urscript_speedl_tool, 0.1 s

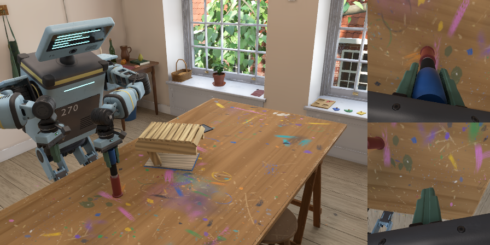R -509 591 1066, 0 100 1, -26 0 -97, 0. L -341 698 1205, 8 100 -6, -62 0 -79, 36. Base. Camera 868, -2 40 92, 100 6 0

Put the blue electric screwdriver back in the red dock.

speedl(in_tool([0.000, 0.000, 0.000, 0.00, 0.00, 0.00]), a=5) # right
rq_move(255) # right
speedl(in_tool([-0.001, -0.001, 0.005, 0.02, 0.02, 0.01]), a=5) # left
rq_move(194) # left
set_base([0.000, 0.000, 0.00])
